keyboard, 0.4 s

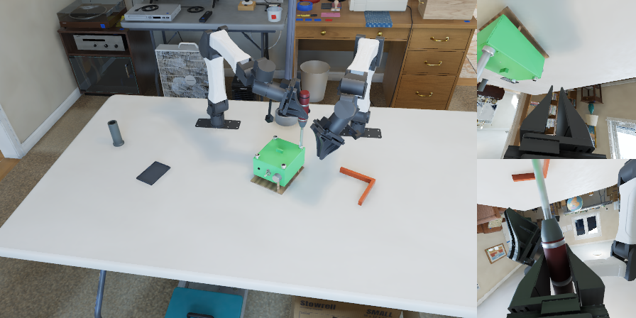R 190 727 1104, 92 26 -29, 31 -2 95, 33. L 230 816 988, -61 76 -22, 33 0 -94, 14. Camera 979, -3 64 77, 100 5 0

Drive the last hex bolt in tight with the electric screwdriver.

R> a4 r20 w6 k2 l1 x10
